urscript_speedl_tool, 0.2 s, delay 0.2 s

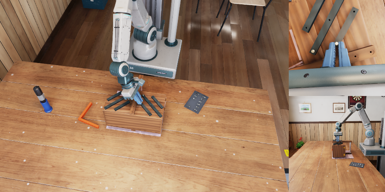R -20 975 707, 40 91 -14, -38 2 -92, 6. Base. Camera 1937, 0 80 60, 100 0 0

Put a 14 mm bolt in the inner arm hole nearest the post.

speedl(in_tool([-0.003, -0.001, 0.006, 0.00, 0.00, 0.00]), a=5)
rq_move(255)
set_base([0.000, 0.000, 0.00])
